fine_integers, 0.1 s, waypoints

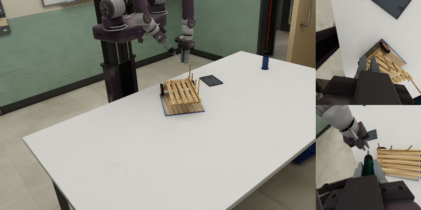R 291 -42 306, 17 62 -77, 84 -50 -22, 31. L 318 84 177, -6 -17 -98, 96 -28 -1, 15. Base. Camera 1249 -1344 794, -56 69 -47, 80 60 -8
29135,-4233,30566,-22759,-11732,-6226,3079,31793,8370,17692,24273,18250,-2274,1495,0,0,0

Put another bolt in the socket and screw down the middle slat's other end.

34066,-8396,30445,-24135,-12465,-4797,2114,33916,10092,16228,25989,14431,-1095,1491,-40,-68,-9
